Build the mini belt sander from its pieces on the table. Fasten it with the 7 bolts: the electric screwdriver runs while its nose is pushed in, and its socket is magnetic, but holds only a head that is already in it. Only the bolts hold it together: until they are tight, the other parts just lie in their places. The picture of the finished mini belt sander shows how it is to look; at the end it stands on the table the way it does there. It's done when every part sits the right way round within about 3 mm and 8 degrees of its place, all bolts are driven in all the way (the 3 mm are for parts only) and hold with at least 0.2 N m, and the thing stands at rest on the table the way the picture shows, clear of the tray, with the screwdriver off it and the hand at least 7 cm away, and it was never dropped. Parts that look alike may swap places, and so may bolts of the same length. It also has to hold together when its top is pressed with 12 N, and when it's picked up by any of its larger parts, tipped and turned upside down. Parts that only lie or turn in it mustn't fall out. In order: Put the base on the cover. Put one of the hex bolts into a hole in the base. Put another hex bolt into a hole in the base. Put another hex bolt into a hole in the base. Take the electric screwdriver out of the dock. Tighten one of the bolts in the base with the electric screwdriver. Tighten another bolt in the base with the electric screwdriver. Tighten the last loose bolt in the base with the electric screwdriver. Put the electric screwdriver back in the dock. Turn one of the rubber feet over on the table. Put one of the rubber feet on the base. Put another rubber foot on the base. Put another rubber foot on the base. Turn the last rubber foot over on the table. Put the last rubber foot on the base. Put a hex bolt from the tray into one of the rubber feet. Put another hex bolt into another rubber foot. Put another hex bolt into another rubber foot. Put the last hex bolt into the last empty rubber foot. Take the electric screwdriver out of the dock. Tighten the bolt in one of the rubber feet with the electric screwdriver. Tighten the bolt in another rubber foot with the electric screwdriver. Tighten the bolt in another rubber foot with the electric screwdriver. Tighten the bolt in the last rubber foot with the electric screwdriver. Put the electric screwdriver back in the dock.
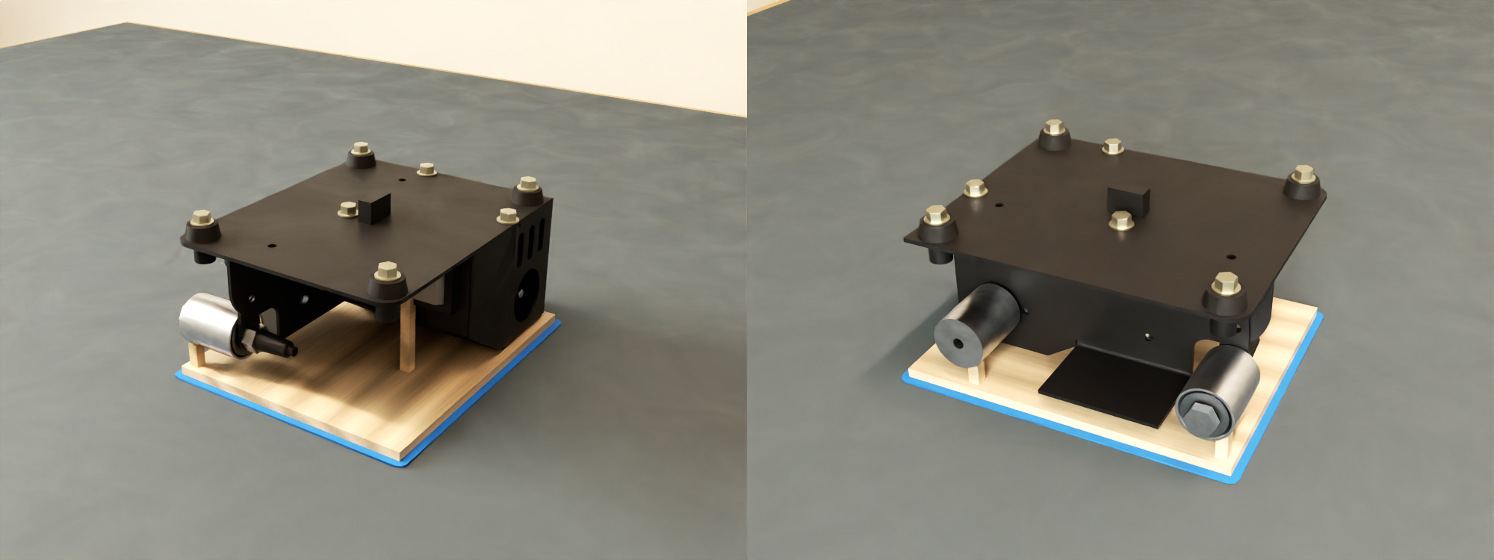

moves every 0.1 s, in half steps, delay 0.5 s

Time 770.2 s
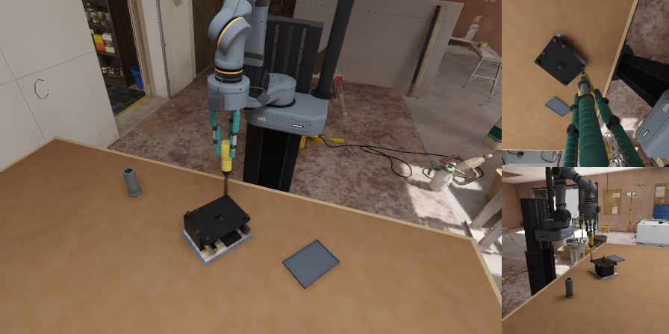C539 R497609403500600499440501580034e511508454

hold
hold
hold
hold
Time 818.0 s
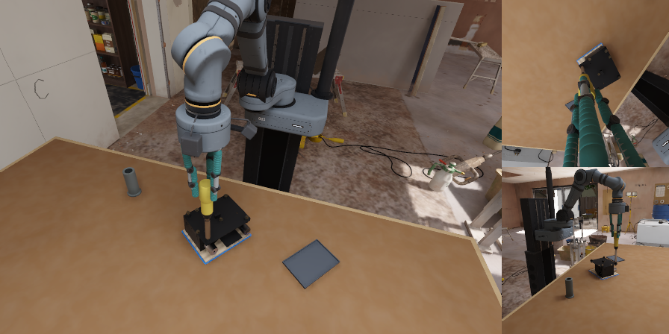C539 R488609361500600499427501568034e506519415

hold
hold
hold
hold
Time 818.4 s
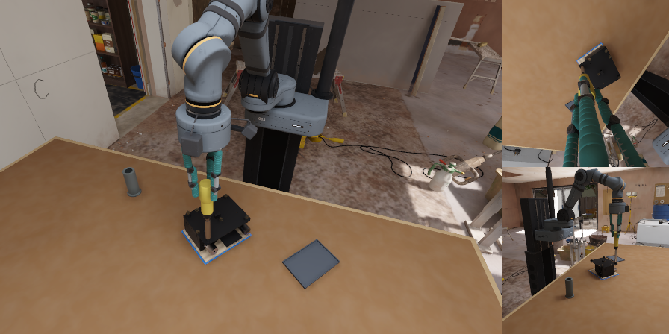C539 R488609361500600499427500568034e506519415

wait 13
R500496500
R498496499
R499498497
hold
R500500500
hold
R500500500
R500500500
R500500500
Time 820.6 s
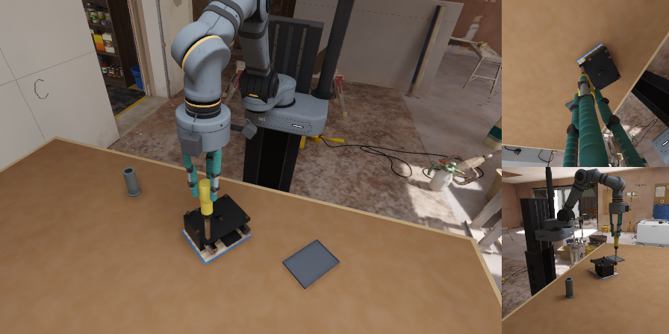C539 R488609360500600499427500568034e506519415

R500500500
R500500500
hold
hold
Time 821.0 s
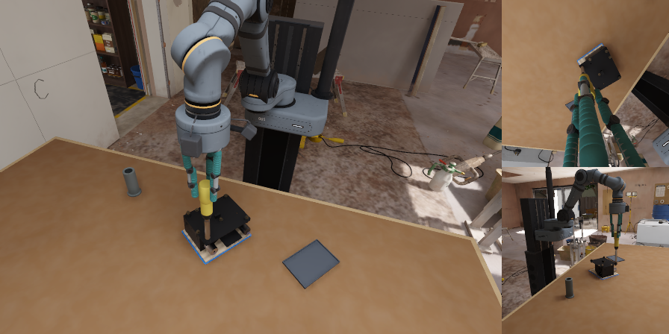C539 R488609360500600499427500568034e506519415

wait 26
R500502500
R499504502
R499508502
R499510502
R500510500
hold
hold
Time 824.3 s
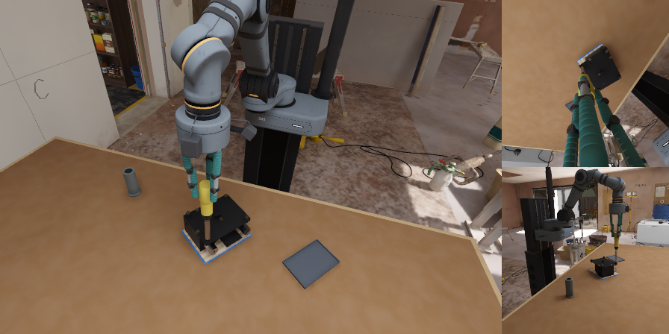C539 R488609360500600499427500568034e506519414

R501508498
hold
R498508499
R498508499
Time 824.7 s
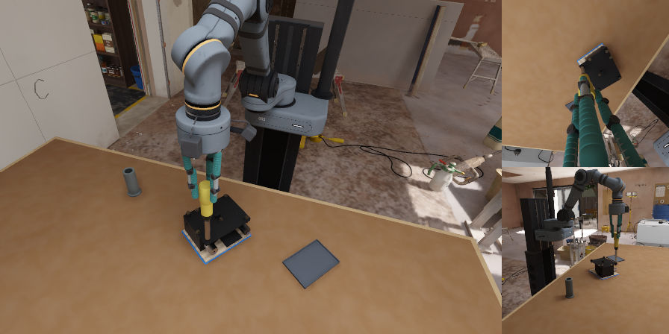C539 R488610360500600499427501568034e506519415

R498510499
hold
R500508500
hold
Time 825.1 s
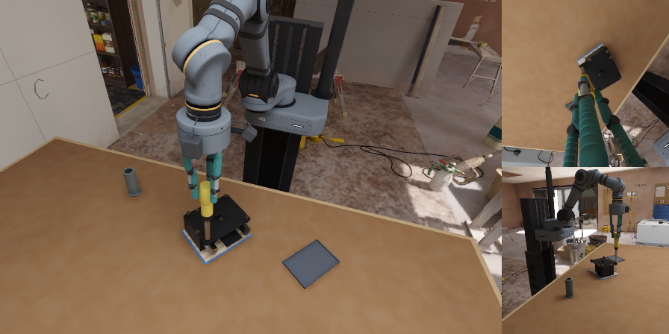C539 R488610360500600499426500568034e506520414

R500508500
hold
hold
R500510500
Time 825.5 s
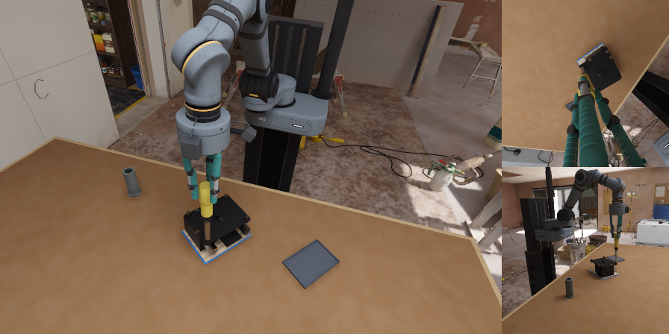C539 R488611360500600499427500568034e505520414

hold
hold
hold
hold
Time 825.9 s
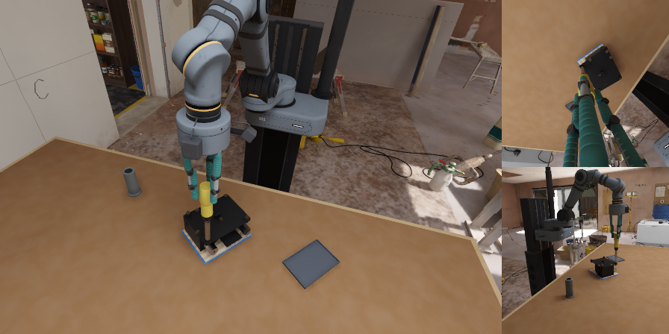C539 R488611360500600499427500568034e506520414

R499510502
hold
R498508499
hold
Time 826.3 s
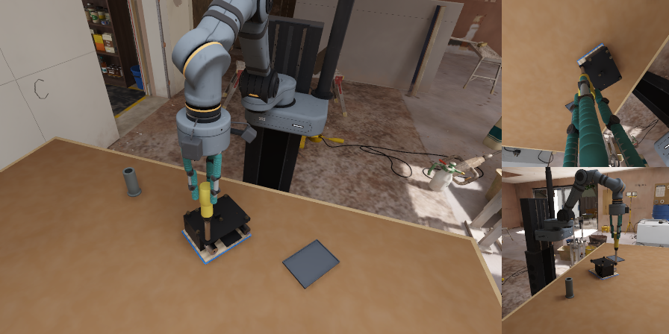C539 R488611360500600499427500568034e506520414

hold
R500510500
hold
hold
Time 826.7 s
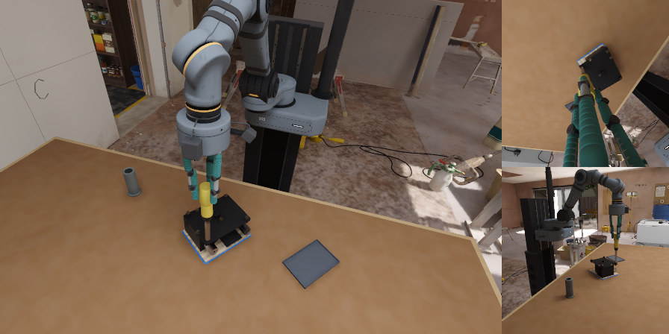C539 R488611361500600499427501568034e506520414

hold
hold
hold
hold
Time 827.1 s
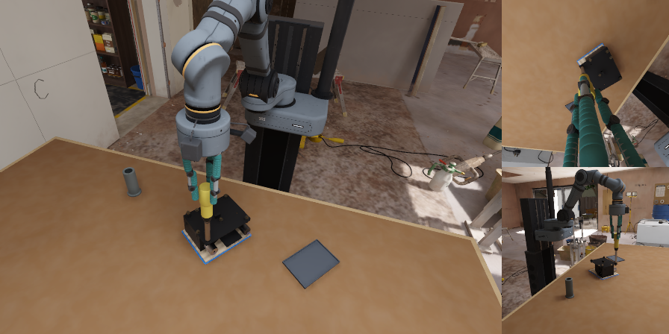C539 R488611360500600499427501568034e505520414

hold
R500508500
hold
hold
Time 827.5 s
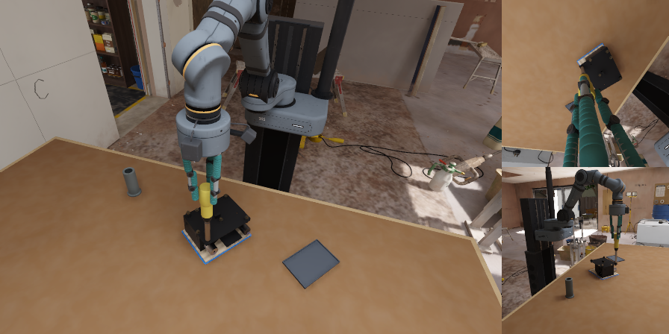C539 R488611360500600499427501568034e505520414

hold
hold
hold
hold
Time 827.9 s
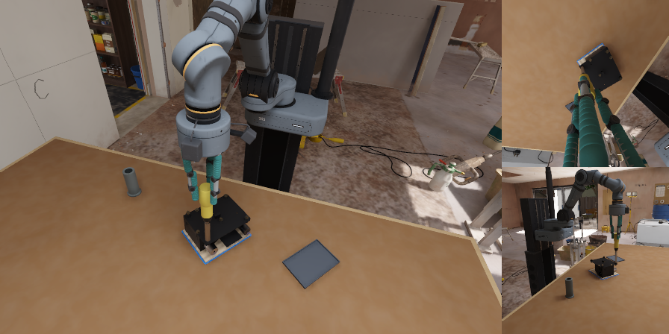C539 R488612360500600499427500568034e505520414

hold
hold
hold
hold
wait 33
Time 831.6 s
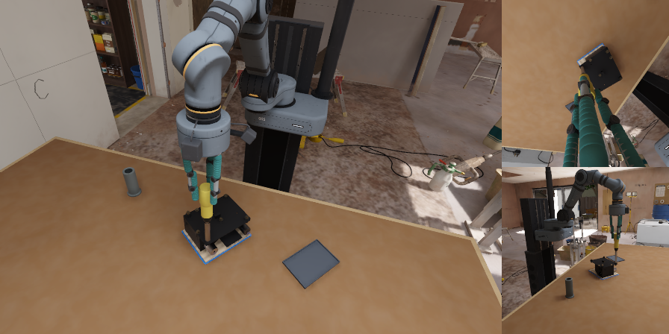C539 R488612360500600499427500568034e506520414

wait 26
R500500500
R501488498
R494472506500506500500
R487454518500512500500
R472456537500522500500
R459472550500532500500
R455486553500536500500
R456490551500536500500
R460492548501534498500
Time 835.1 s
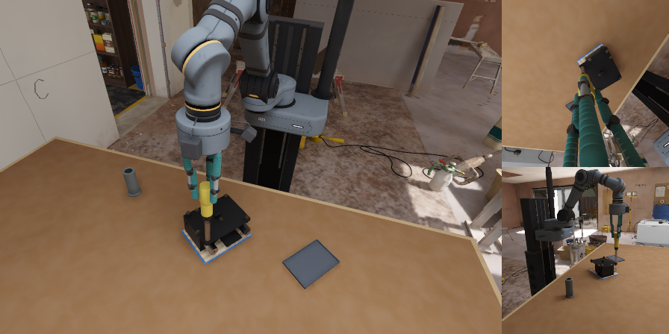C539 R487609360500600499428500569034e506519415

R465494544501530498500
R472498537502524501500
R480500530502518501500
R489504519502512501500
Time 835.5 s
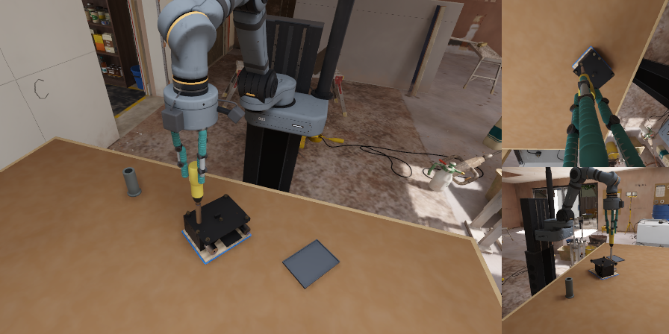C539 R480602370500600499444501583034e504516423

R493508508500506500500
R497506501
hold
hold
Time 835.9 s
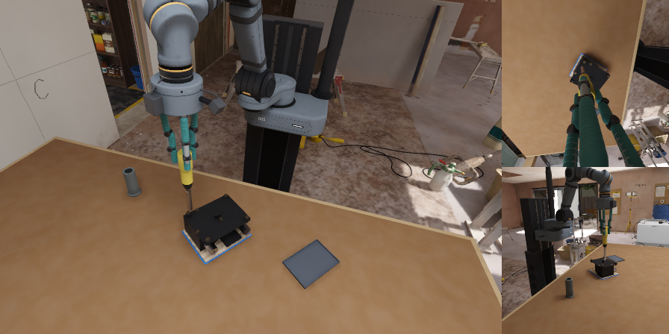C539 R472601379500600499464501593034e501514430

hold
hold
hold
hold
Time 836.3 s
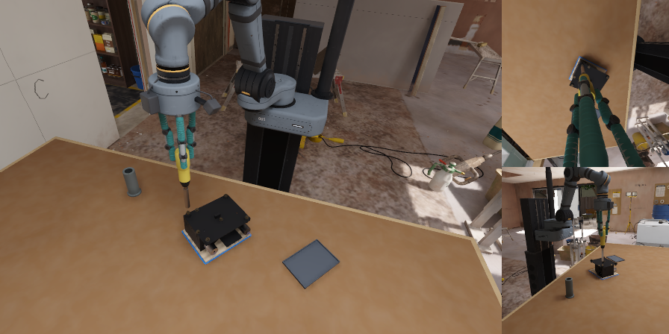C539 R471603382500600499469501595034e501513431

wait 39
R500500500
R499506502
R499512502
R499512502
R500510500
R502510501
R502510501
R500506500
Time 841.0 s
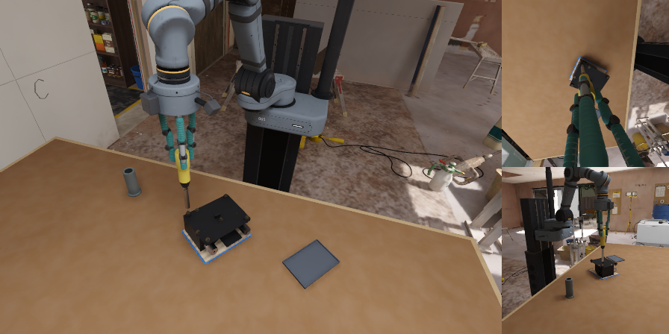C539 R471604382500600499469501595034e500514430

R500504500
R500504500
hold
R502502501
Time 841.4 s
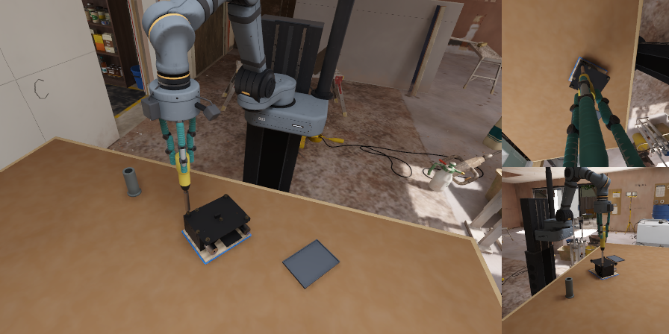C539 R470606382500600499469501595034e500514430

R502502501
hold
hold
hold
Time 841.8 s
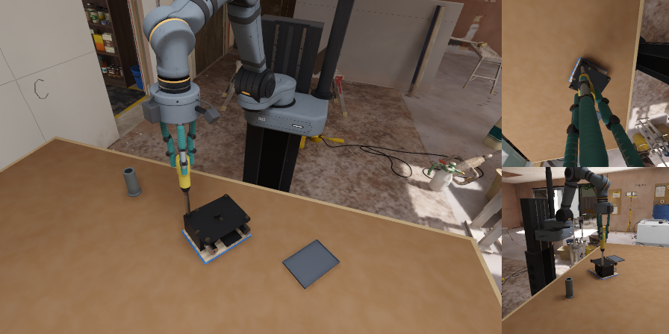C539 R470608382500600499469501595034e500514429

hold
Re509500493
hold
R500498500
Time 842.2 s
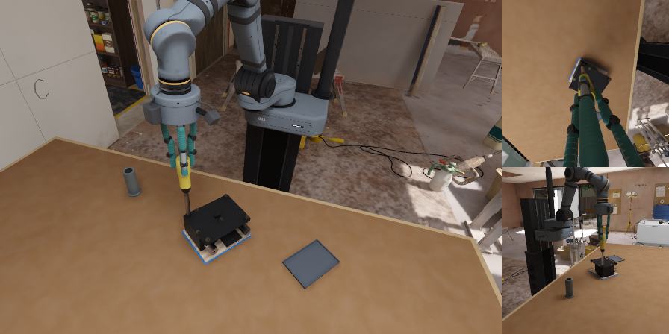C539 R471609382500600499469501595034e500514429

hold
hold
hold
hold
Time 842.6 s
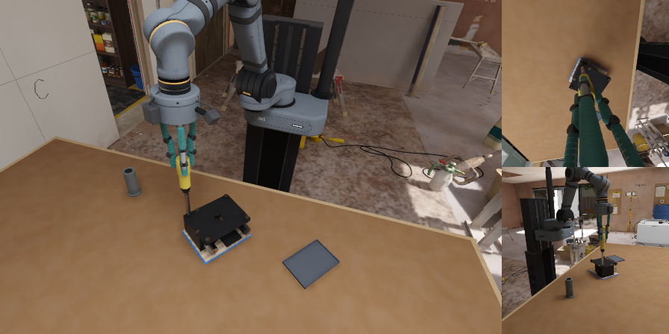C539 R471609382500600499469501595034e501514429

hold
hold
hold
hold
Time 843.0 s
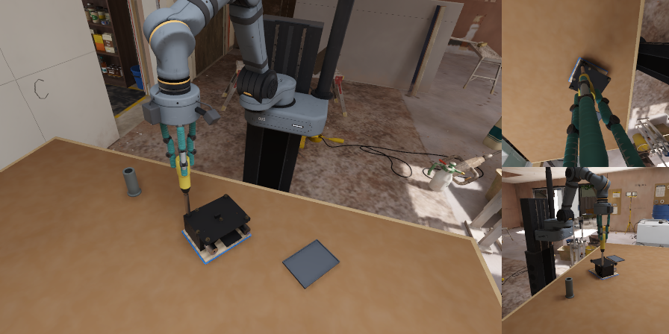C539 R470609382500600499469501595034e501514428

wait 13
R500500500
hold
R500500500
R500500500
hold
R500502500
hold
hold
R500502500
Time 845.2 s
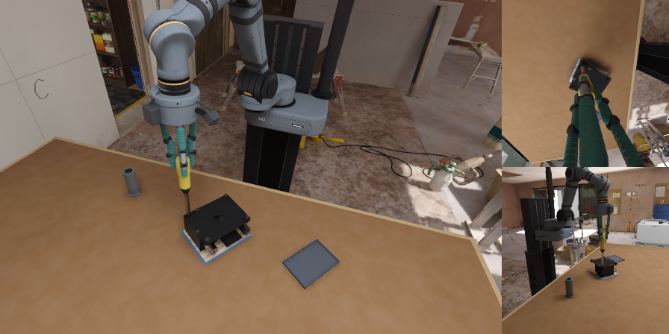C539 R470609382500600499469501595034e501514428

hold
hold
hold
hold
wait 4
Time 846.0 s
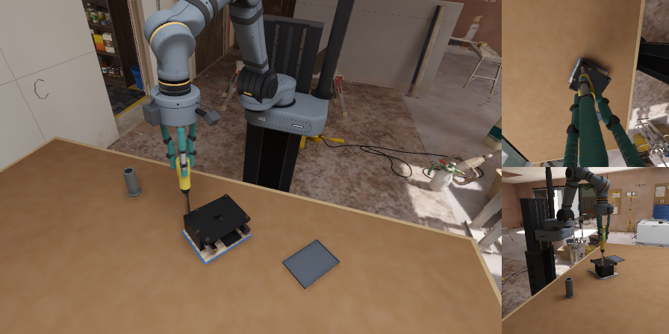C539 R470609382500600499469501595034e501514428

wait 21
R500506500
R500508500
R500510500
hold
R500508500
R500508500
hold
R500508500
hold
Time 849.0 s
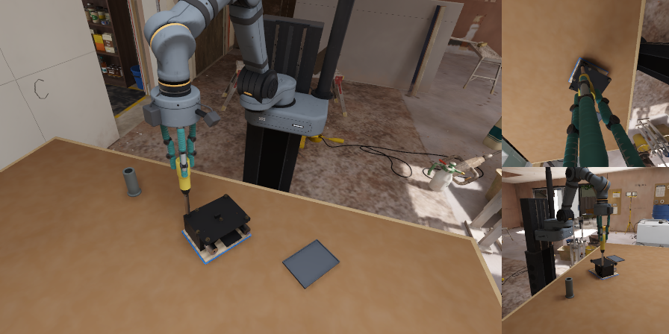C539 R470610382500600499469501595034e501514428

hold
R500508500
hold
R500508500
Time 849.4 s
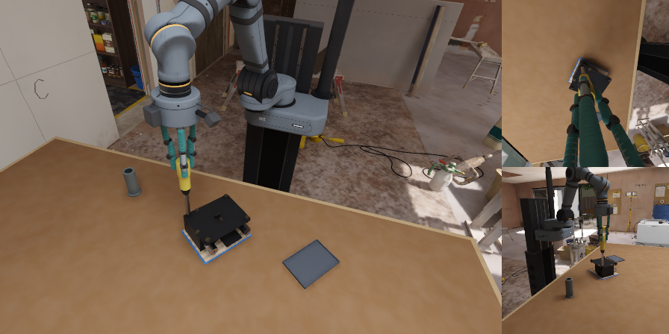C539 R470610382500600499469501595034e501514428

R500510500
hold
hold
hold
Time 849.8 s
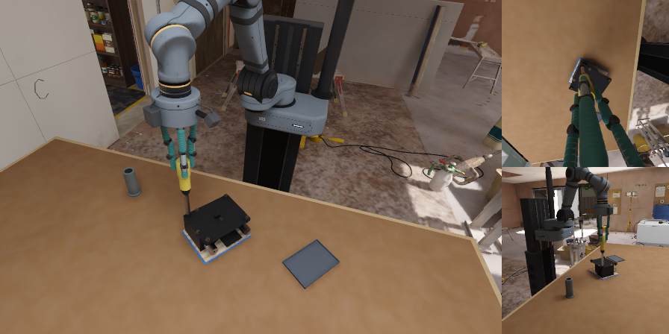C539 R470610382500600499469501595034e501514428

hold
R500508500
R500510500
hold
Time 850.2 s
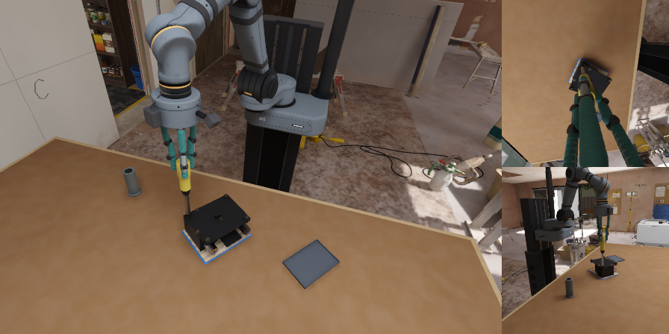C539 R470611382500600499469501595034e501514428

hold
hold
R500510500
hold
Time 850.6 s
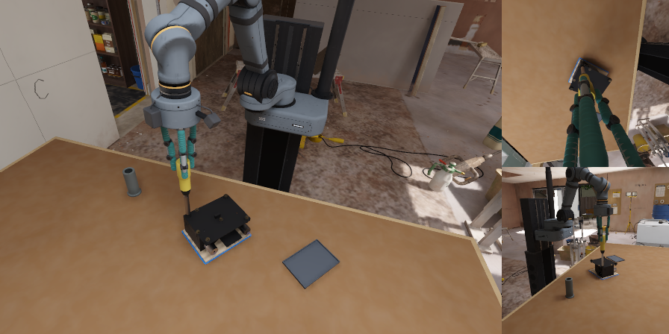C539 R470611382500600499469501595034e501514428

hold
hold
hold
R500510500
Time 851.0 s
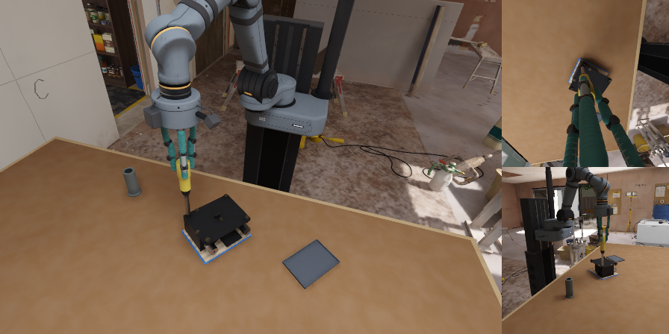C539 R470611382500600499469501595034e501514428

hold
hold
hold
hold
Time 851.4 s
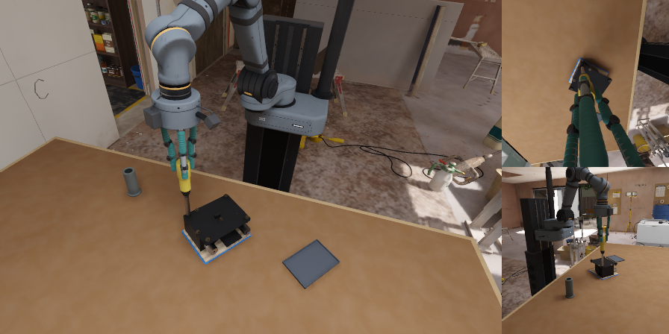C539 R470611382500600499469501595034e501514428

hold
hold
hold
hold
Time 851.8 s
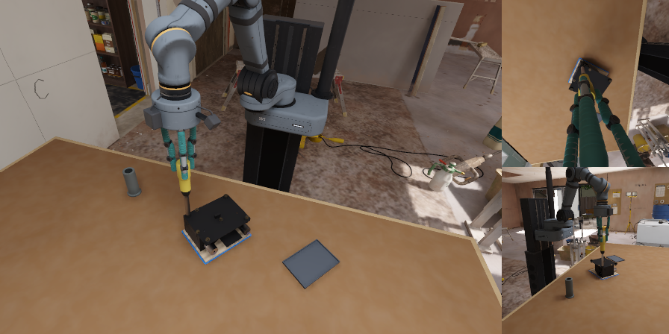C539 R470612382500600499469501595034e501514427

hold
hold
hold
hold
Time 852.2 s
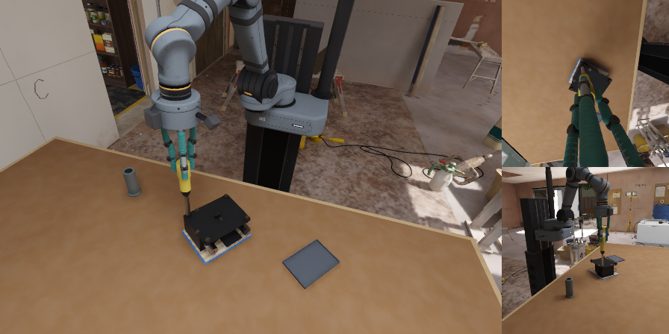C539 R470612382500600499469501595034e500514427

hold
hold
hold
hold
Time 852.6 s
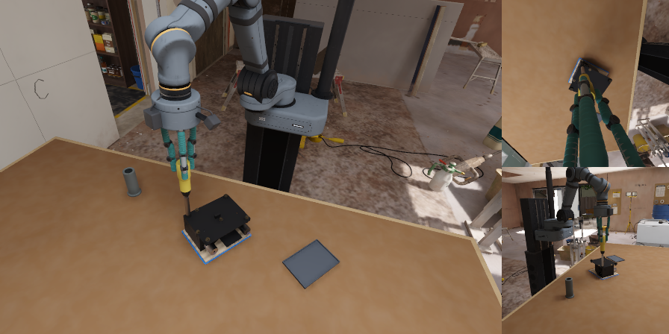C539 R470612382500600499469501595034e500514427

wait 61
R500500500
R500490500
R499470502
R494442506
R476428521
R447440539
R423458552
R413472558
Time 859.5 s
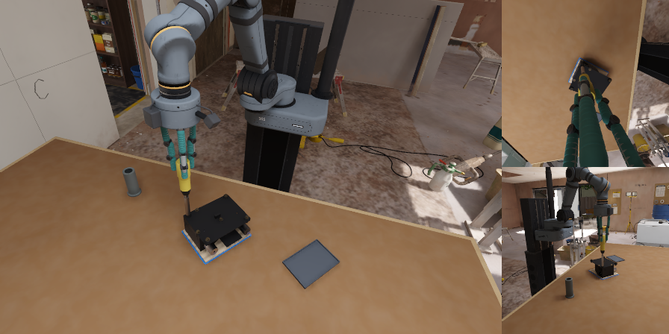C539 R470610382500600499469501595034e501514428

R411480561
R411484561
R410490563
R411494564
